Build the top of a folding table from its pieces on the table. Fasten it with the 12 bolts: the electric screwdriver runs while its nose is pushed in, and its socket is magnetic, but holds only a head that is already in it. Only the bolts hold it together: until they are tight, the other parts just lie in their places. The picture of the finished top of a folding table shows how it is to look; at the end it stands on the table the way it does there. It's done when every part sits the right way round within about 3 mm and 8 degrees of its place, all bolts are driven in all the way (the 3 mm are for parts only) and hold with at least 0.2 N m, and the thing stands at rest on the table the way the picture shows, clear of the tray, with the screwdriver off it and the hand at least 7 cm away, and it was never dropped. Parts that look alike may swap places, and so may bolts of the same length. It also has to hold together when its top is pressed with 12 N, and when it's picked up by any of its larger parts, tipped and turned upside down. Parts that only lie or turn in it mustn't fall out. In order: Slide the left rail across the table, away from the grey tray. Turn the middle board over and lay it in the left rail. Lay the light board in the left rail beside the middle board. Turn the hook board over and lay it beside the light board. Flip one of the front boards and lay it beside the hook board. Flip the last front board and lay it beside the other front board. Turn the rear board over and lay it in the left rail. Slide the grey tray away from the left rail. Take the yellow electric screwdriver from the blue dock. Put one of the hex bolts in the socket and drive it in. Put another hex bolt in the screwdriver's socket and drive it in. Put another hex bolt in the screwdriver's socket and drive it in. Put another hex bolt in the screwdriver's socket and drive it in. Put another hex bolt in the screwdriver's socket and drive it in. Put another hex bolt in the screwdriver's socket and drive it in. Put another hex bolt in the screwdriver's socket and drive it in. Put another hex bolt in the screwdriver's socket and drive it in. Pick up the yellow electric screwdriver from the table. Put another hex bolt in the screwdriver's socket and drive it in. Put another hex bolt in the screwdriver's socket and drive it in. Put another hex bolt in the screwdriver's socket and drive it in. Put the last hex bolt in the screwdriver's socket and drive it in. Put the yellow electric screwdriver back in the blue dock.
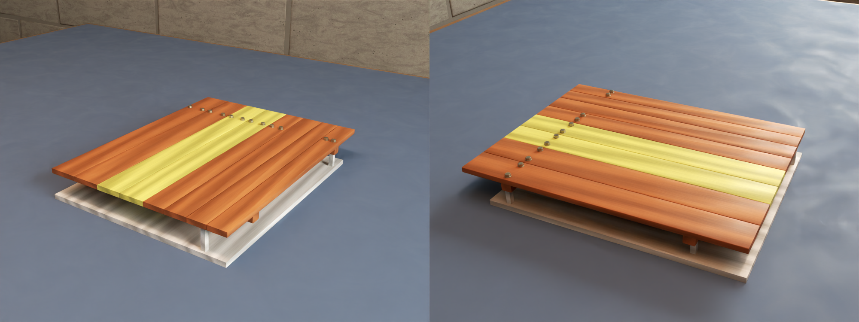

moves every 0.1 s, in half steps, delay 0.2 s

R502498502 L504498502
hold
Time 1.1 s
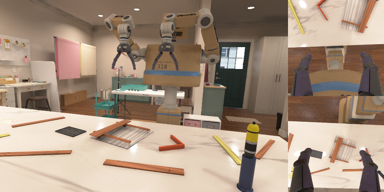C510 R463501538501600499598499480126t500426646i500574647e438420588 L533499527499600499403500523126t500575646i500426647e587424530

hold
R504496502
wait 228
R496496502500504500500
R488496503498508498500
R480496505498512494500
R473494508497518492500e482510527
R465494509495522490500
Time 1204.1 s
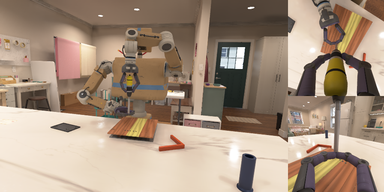C510 R480571496550503414414497450000t500493629i500506630e391558568 L477532492499600503597501526025t500522645i500480646e529462517

hold
L502494502
hold
hold
hold
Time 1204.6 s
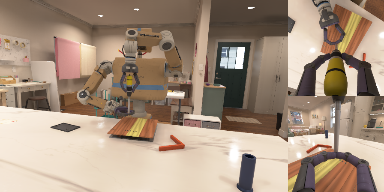C510 R480571496550502413414497450000t500493629i500506630e391558567 L477532492499600503597501526025t500522645i500480646e529461518

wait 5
Rt500502500i500495497
Rt500501500i500498499
Rt500499500i500501500
Rt500497500i500503500
R502498502t500495500i500505500
Rt500492500i500508500
Ri500507500
hold
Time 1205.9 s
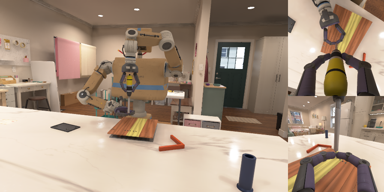C510 R480571496550503414414497450001t500490630i500508630e391558567 L477532492499600503597501526025t500522645i500480646e529461518

Ri500503501
hold
hold
hold
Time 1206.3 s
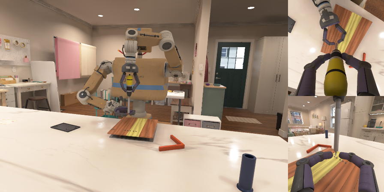C510 R480571496550503414414497450014t500484630i500515630e391558567 L477532492499600503597501526025t500522645i500480646e529461518

hold
R500498504
hold
R497502510e496496498
R493506517
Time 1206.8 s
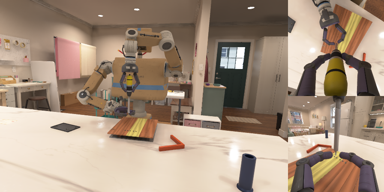C510 R480571496550503413414497450015t500484630i500516631e391558568 L477532492499600503597501526025t500522645i500480646e529461518

R490508523
R488508525
R491506519
hold
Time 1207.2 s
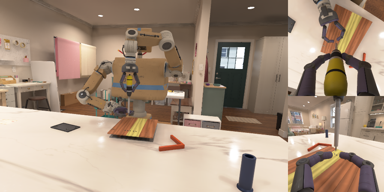C510 R478573500550503414414497450015t500484630i500516631e390558569 L477532492499600503597501526025t500522645i500480646e529461518

hold
hold
hold
hold
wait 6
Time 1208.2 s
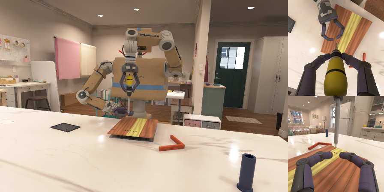C510 R477574501550503414414497450015t500484630i500516631e389558571 L477532492499600503597501526025t500522645i500480646e529461518

hold
hold
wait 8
Li500533483
hold
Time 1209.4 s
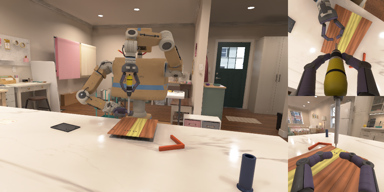C510 R477574501550503414414497450015t500484630i500516631e389558571 L477532492499600503597501526025t500522645i500480646e529461518

hold
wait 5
R498498502496498506500t500502500i500498499 L506498500498504500500e498496504
R492498503491496515500t500504499i500495498 L510502493498512500500
R482498503482490527500 L515506485500524500500e506494502
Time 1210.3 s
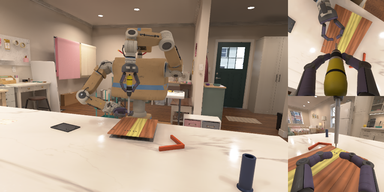C510 R477574501550503414414497450015t500484630i500516631e389558571 L477532492499600503597501526025t500522645i500480646e529461518

R474498502473484544500i500496498 L522512478500536500500
R462500501464478561500t500502500i500497499 L530516468500548500500
R456502499455474572500e437428483 L535522461500558500500
R450502500450472576500t500502500i500498500 L537522457498562500500
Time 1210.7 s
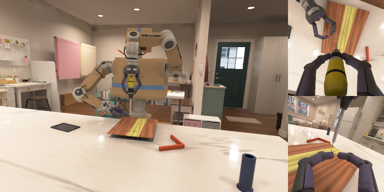C510 R471574501557503418423467446007t500488629i500511629e383554570 L480535488499600502600501505025t500522645i500480646e531460518

R450502500448470576500t500502499i500498500 L537522459498562500500
R448500502448468576500i500498500e451416492 L535520463498558500500
R448500502447466574500t500499501i500502502 L532516470498550500500t500477490
R448500500443464574500t500498502e462432507 L526512476498538500500
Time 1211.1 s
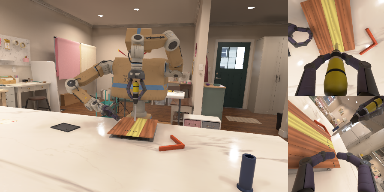C510 R459575500570509429467416457002t500490628i500509628e370539568 L486540480501600502592500460025t500521645i500480646e534461515

R450500502443464574500 L517508485498526500500
R448500502443462572500e473444514 L512502493498516500500
R448498502445460570500 L508498497
R450498500445458570500e483450509 L504496500500502500500
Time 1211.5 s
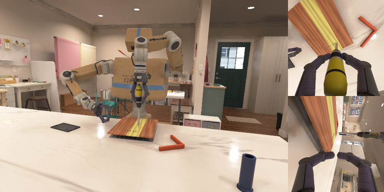C510 R447575499578523441526403496005t500489630i500510630e362524569 L490543476501600501579500438025t500521645i500480646e536462514

R450500500445454570500
R448500500445452568500e492454501
R448498500447450566500 L504496504
R446498500449448566500e500458496
